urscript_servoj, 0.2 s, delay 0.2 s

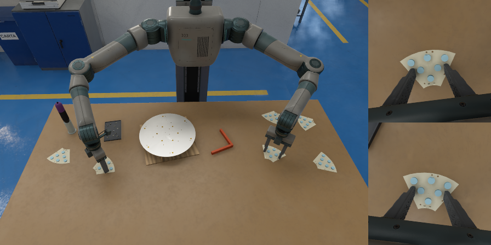R joints 77 55 -96 74 87 -73 73, 652 -495 13, 0 0 -100, 81 59 0, 70. L joints 70 57 -86 94 78 -78 4, 598 400 14, 0 0 -100, 56 83 0, 70. Torso joints 685. Base. Camera 1363 -89 1109, -67 1 -74, 2 100 0
servoj([1.3477, 0.9579, -1.6674, 1.2870, 1.5211, -1.2683, 1.2806]) # right
rq_move(116) # right
servoj([1.2154, 0.9881, -1.4956, 1.6433, 1.3577, -1.3637, 0.0757]) # left
rq_move(116) # left
set_torso([0.685])
set_base([0.000, 0.000, 0.0000])

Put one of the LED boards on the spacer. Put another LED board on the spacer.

servoj([1.3462, 0.9561, -1.6674, 1.2832, 1.5219, -1.2683, 1.2786]) # right
rq_move(150) # right
servoj([1.2150, 0.9892, -1.4954, 1.6472, 1.3552, -1.3620, 0.0789]) # left
rq_move(150) # left
